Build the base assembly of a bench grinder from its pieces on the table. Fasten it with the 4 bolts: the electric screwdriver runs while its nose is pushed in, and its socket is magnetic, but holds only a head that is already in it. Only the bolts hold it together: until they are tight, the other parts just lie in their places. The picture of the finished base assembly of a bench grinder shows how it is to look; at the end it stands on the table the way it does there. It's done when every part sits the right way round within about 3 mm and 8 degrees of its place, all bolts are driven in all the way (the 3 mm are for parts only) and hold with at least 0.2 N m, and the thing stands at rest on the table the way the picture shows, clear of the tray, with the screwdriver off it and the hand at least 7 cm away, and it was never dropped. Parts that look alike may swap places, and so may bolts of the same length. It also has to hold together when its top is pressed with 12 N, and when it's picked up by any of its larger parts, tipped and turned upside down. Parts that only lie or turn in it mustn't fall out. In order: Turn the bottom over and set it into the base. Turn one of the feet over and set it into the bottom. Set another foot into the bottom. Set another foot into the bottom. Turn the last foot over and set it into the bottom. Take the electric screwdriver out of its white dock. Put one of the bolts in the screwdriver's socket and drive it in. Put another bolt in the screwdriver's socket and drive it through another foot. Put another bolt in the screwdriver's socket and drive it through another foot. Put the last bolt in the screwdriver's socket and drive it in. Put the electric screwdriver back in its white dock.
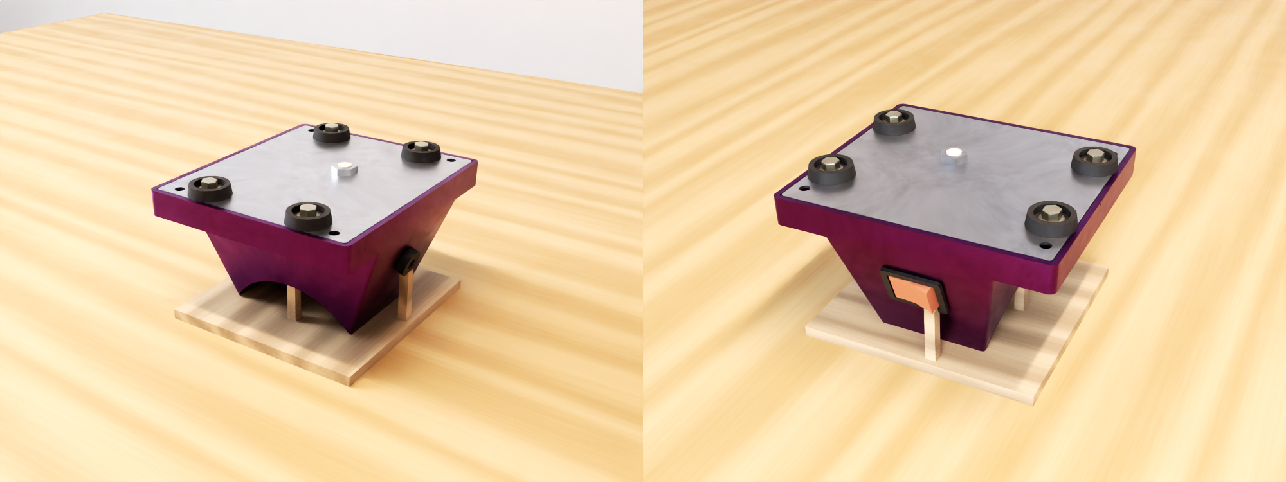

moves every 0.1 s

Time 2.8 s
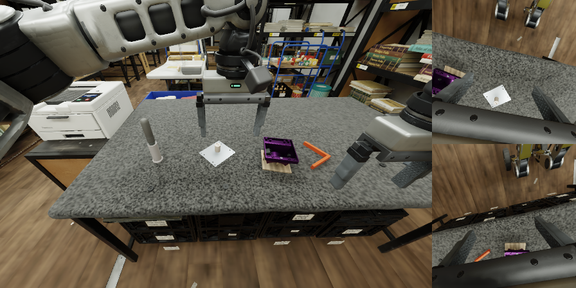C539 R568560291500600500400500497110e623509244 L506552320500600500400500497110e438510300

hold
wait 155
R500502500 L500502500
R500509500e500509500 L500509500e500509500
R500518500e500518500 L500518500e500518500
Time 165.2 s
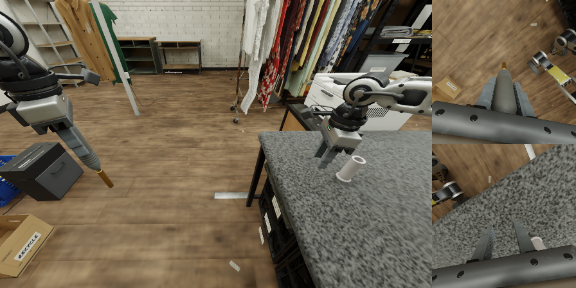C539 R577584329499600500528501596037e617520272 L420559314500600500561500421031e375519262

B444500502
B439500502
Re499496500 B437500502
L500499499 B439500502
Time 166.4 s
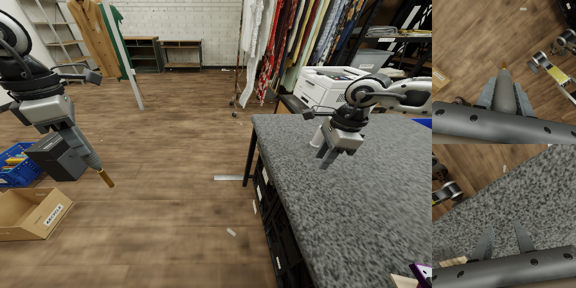C539 R578584328500600500529500596037e617519269 L421559315500600500561500421031e376519259

R510499492500503500500 L509498505500503500500 B500500478
R511500492500503500500 L510499507500503500500 B500500472
R511501492500503500500 L511499508500503500500 B499500465
R511500491500503500500 L511499508501503500500 B499500459
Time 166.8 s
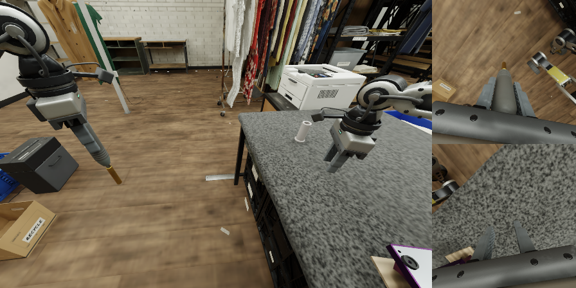C539 R582584325500600500533500594037e619521266 L425559318500600500557500418031e377517262

R511499491500503500500 L511499507501503500500 B499500453
R510500492500503500500 L510499507500503500500 B500500447
R510500491500503500500 L510499506500503500500 B500500442
R510500492 L509499506500502500500 B500500437
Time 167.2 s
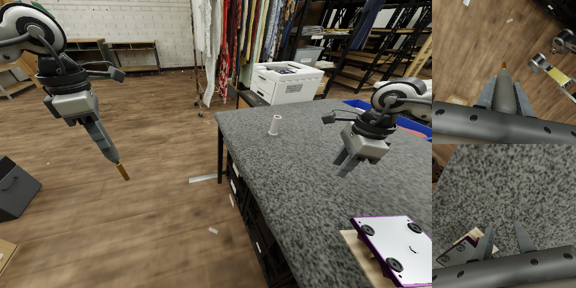C539 R587584321499600500537500593037e621523262 L430559321500600500553500415031e380516266

R509500493500502500500 L508499505500502500500 B500500433
R507500493500502500500 L508498505500502500500 B500500429
R507500493500502500500 L508498505501502500500 B500500425
R507500494500502500500 L507499504501502500500 B499500422
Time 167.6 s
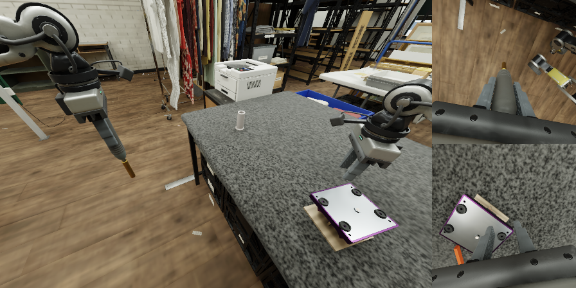C539 R590584318499600500540500592037e623525258 L433559323500600500551500414031e382515268

R506500495499502500500 L506499503 B499500420
R504500496 L505499502500501500500 B500500418
R503500497500501500500 L503499502500501500500 B500500416
R502500497 L502500502500501500500 B500500416
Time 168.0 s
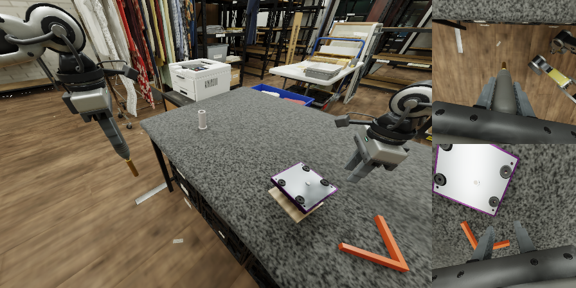C539 R592584316499600500542501591037e624527256 L435559324500600500550500413031e383515269

L502499500 B500500416
B500500417
B500500418
R500500501 L499499499 B500500420
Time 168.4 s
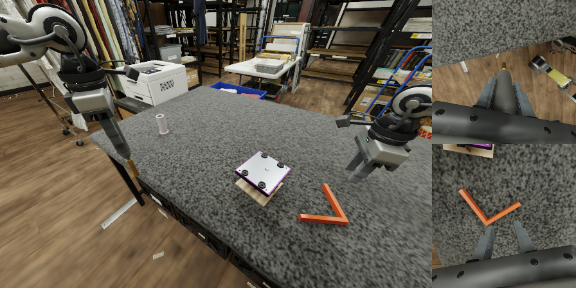C539 R592584316499600500542500591037e624527256 L435559325500600500549500413031e383515270

R499500502 L497499498 B500500422
R497500502 L496499498500499500500 B499500424
R496500503500499499500 L496499498 B499500427
R495500504500498500500 L496499497500499500500 B500500432
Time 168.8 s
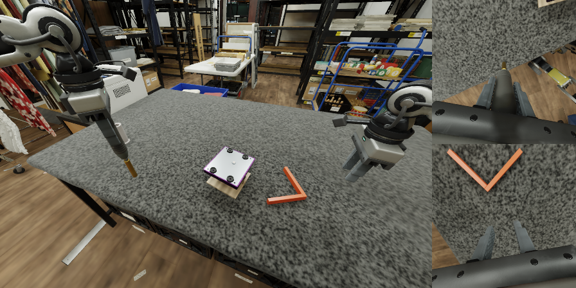C539 R591584318500600500541500591037e623526257 L433559324500600500550500413031e383515270

R494500505500498500500 L494499496500498500500e496497494 B500500436
R493500506500498500500 L493499495500498500500 B500500441
R493500506500498500500 L493498495500498500500 B500500446
R493500507500498500500 L491499495500497500500 B500500452
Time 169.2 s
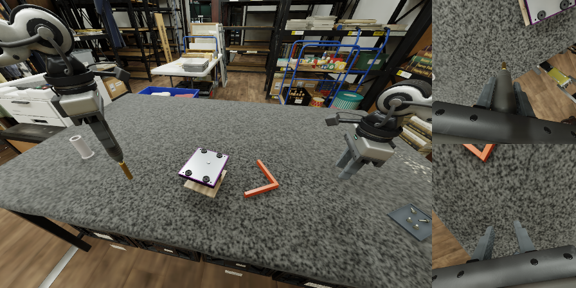C539 R588585320499600500538500592037e622525259 L430559322500600500553500415031e381516268

R492500508500498500500 L491499494 B500500458
R491499508500497500500 L491499493500498500500 B500500464
R490499508500497500500 L491499493500497500500 B500500470
R489500508500497500500 L490500493500497500500 B500500477
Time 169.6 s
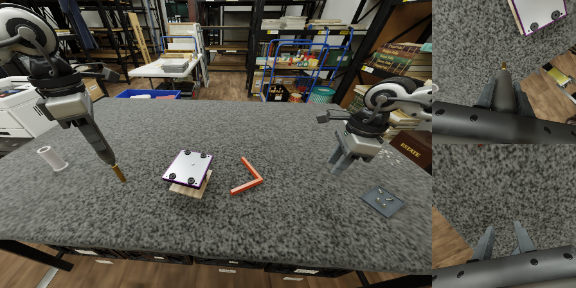C539 R584585324499600500534501594037e621523263 L426560319500600500556500417031e379517265

R489500509500497500500 L489499493500497500500 B500500484
R488500509500497500500 L489499492500497500500 B500500491
R489500509500497500500 L489499492500497500500
R490500507500497500500 L491499493500497500500
